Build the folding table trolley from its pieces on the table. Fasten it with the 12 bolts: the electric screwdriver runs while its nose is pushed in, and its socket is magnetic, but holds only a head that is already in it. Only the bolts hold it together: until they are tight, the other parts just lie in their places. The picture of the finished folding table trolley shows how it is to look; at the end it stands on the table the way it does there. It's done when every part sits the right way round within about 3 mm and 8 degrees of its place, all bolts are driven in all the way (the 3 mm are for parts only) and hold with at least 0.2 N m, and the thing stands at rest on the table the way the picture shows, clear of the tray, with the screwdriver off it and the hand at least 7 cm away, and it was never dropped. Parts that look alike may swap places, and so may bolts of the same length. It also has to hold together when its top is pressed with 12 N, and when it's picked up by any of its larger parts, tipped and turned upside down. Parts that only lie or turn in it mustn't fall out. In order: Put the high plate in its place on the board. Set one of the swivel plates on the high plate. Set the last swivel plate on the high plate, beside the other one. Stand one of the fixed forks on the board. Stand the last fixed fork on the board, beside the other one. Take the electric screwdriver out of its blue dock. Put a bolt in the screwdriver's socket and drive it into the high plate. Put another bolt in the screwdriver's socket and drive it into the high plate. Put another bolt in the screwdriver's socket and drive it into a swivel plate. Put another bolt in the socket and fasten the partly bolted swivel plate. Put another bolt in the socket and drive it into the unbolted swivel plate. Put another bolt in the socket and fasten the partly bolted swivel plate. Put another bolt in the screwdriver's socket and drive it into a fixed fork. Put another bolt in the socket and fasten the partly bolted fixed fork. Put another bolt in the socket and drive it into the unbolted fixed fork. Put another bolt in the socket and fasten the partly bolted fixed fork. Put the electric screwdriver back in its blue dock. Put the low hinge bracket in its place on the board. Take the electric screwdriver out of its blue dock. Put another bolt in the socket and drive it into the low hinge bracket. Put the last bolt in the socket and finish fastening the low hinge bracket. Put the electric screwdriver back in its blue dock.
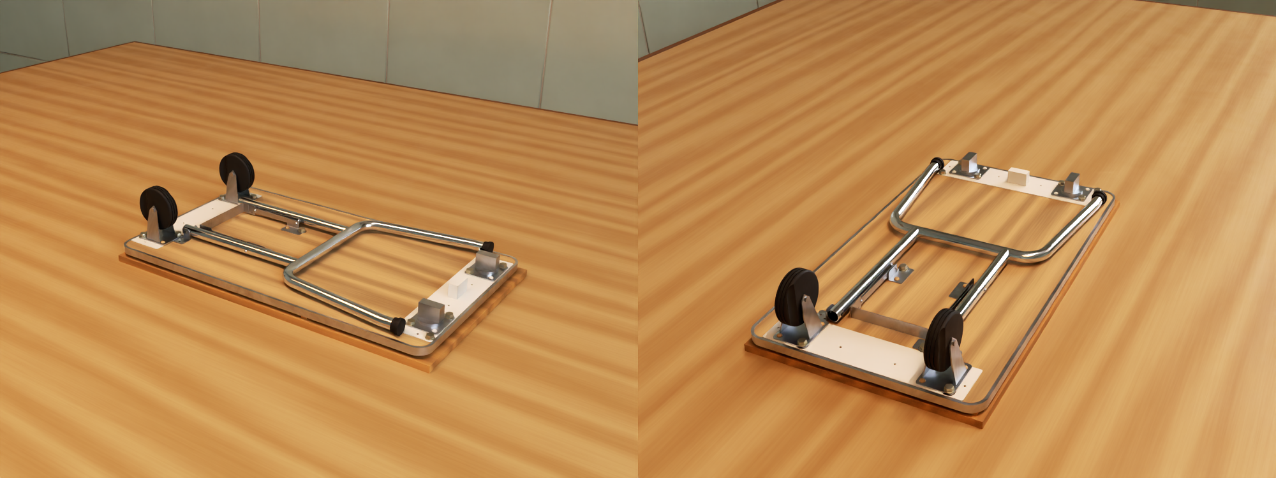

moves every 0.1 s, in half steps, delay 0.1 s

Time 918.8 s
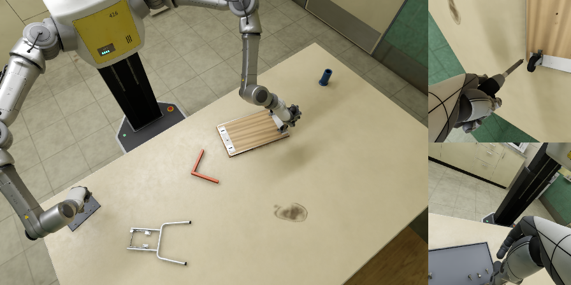C561 R350762325491600496491503600000t518540622i519562624m507546580r489543571e310674358 L576738421577530556465447577000t525418621i525418599m506449586r488461577e518656485

R491534499 L497536505
R499522502 L500522504
R500510504 L498510503
hold
hold
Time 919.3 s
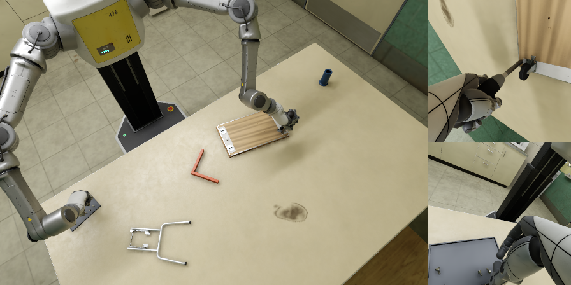C561 R348769325491599495491504600000t518540622i519562624m507546580r489543571e312679358 L576746422578530555465447578000t525418621i525418599m506449586r488461577e517661484

R499498502
hold
hold
hold
hold
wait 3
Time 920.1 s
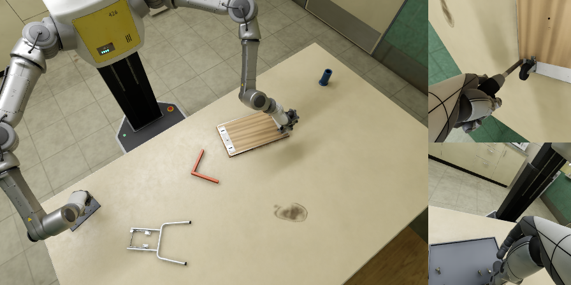C561 R348769325491599495491504600000t518540622i519562624m507546580r489543571e312679358 L576746422578530555466447578000t525418621i525418599m506449586r488461577e517661484

hold
hold
hold
hold
hold
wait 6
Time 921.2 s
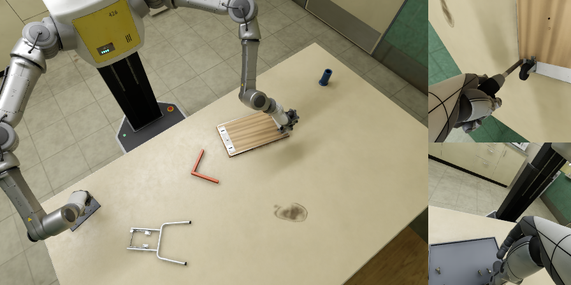C561 R348769325491599495491504600000t518540622i519562624m507546580r489543571e312679358 L576746422578530555466447578000t525418621i525418599m506449586r488461577e517661484

hold
hold
hold
hold
hold
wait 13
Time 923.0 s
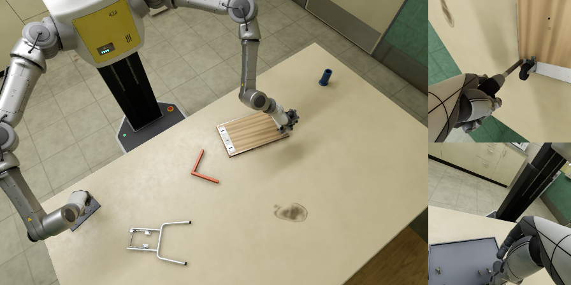C561 R348769325491599495491504600000t518540622i519562624m507546580r489543571e312679358 L576746422578530555466447578000t525418621i525418599m506449586r488461577e517661484

hold
hold
hold
hold
hold
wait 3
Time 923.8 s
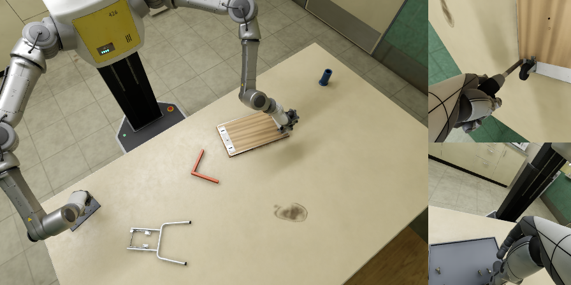C561 R348769325491599495491504600000t518540622i519562624m507546580r489543571e312679358 L576746422578530555466447578000t525418621i525418599m506449586r488461577e517661484

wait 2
L500496504
L499496509
L498498511
L500500512
L500498512
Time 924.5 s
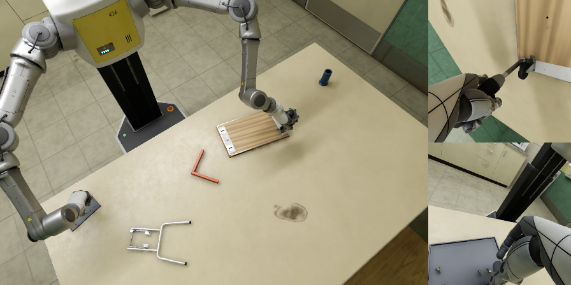C561 R348769325491599495491504600000t518540622i519562624m507546580r489543571e312679358 L576746423578530555466447578000t525418621i525418599m506449586r488461577e518661485

L499498509
hold
hold
L499498502
L499500502
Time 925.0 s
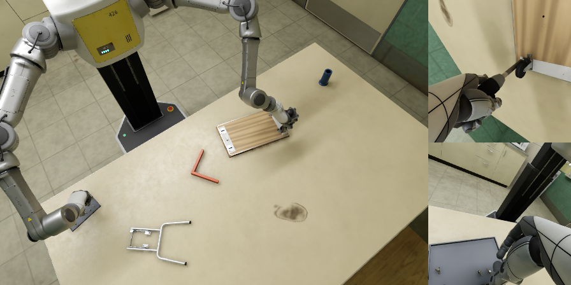C561 R348769325491599495491504600000t518540622i519562624m507546580r489543571e312679358 L576746424578530555466447578000t525418621i525418599m506449586r488461577e518661486

hold
L496498502
L495498504
L500498504
L503498502
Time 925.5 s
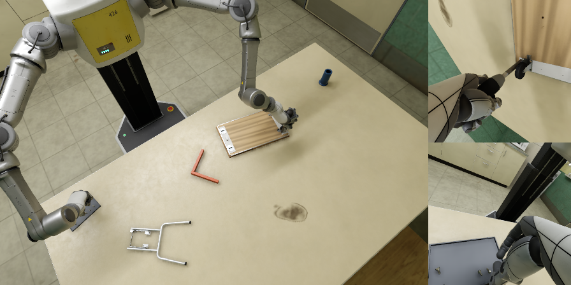C561 R348769325491599495491504600000t518540622i519562624m507546580r489543571e313679358 L575746424578530555466447578000t525418621i525418599m506449586r488461577e518661485

L500498500
L496498500
L496498502
L500498504
L501498503
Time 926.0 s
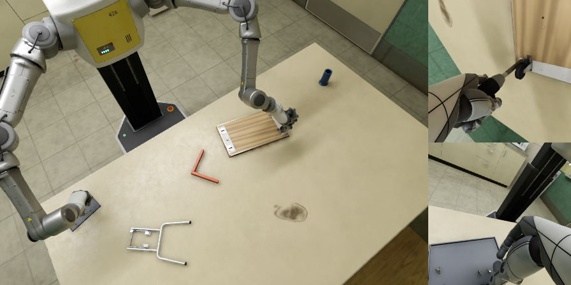C561 R348769325491599495491504600000t518540622i519562624m507546580r489543571e313679358 L575747424578530555466447578000t525418621i525418599m506449586r488461577e518661485

hold
hold
L498496503
hold
L500498504
hold
